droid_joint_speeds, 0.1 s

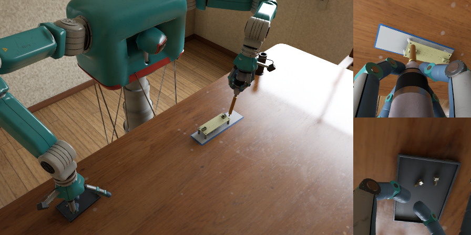R joints 89 93 -123 104 -81 47 52, 367 -518 27, 0 0 -100, -85 53 0, 10, tips 0 -12 111, 96 0 109, 0 12 111, -96 0 108. L joints 81 52 -66 103 -83 82 39, 456 134 177, -1 -21 -98, 89 -45 9, 26, tips 0 21 121, 20 0 122, 0 -19 122, -19 0 122. Torso joints 392. Base. Camera 917 -643 816, -52 52 -67, 70 71 1

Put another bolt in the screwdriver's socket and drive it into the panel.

[0.00, 0.00, 0.00, 0.01, -0.01, 0.00, 0.01, 0.92, 0.000, 0.000, 0.000, 0.000, 0.000, 0.000, 0.000, 0.000, 0.000, 0.000, 0.000, 0.000, -0.03, -0.01, -0.02, 0.01, -0.04, -0.03, 0.00, 0.91, 0.000, 0.000, 0.000, 0.000, 0.000, 0.000, 0.000, 0.000, 0.000, 0.000, 0.000, 0.000, 0.000, 0.000, 0.000, 0.00]
